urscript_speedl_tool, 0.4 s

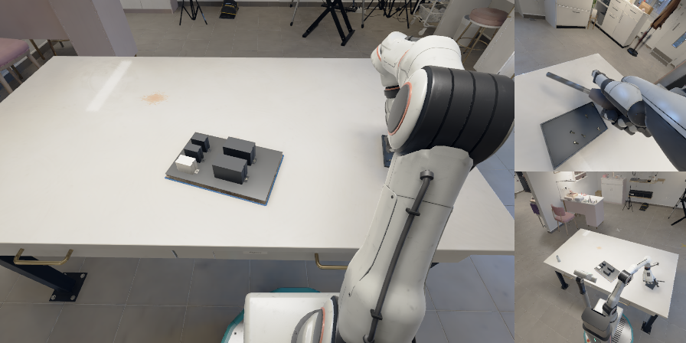R 437 548 530, 13 98 13, 37 7 -93, 0, tips 93 135 113, 30 46 98, 8 46 82, -16 47 78, -41 59 64. Base. Head 0 50. Camera 592, 0 77 64, 100 0 0

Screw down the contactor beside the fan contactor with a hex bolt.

speedl(in_tool([-0.066, -0.091, 0.048, 0.16, -0.02, 1.03]), a=5)
rq_move(255)
set_thumb([0.000, 0.000, 0.000])
set_index([0.000, 0.000, 0.000])
set_middle([0.000, 0.000, 0.000])
set_ring([0.000, 0.000, 0.000])
set_little([0.000, 0.000, 0.000])
set_base([0.000, 0.000, 0.000])
set_head([0.00, 0.00])
